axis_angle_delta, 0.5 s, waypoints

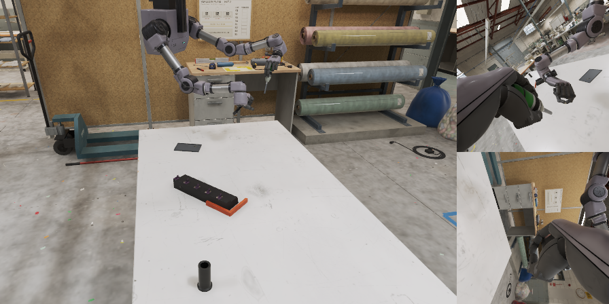R 590 -68 197, 49 60 -63, -63 74 22, 0, tips 15 40 108, 21 51 110, 5 44 66, -12 41 59, -27 39 53. L 648 51 379, -5 -38 -92, 7 92 -38, 27, tips 15 -25 124, 22 -67 125, 5 -68 125, -12 -43 56, -28 -40 51. Base. Camera 1044 -1872 831, -28 85 -45, 95 32 2

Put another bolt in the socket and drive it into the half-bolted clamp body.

right position: 5.3 5.5 4.0; rotation: 0.74 -0.67 0.03 8.3; gripper: 0.0; thumb: 0.1 0.5 -0.2; index: 0.0 -0.4 -0.2; middle: 0.0 0.0 0.0; ring: 0.0 0.0 0.1; little: 0.0 0.0 0.0
left position: 0.0 0.0 0.1; gripper: 1.3; thumb: 0.4 -3.0 -1.1; index: 0.0 1.6 -0.5; middle: -0.1 1.6 -0.7; ring: 0.0 0.1 0.0; little: 0.0 0.1 0.1
base: 0.0 0.0 0.0
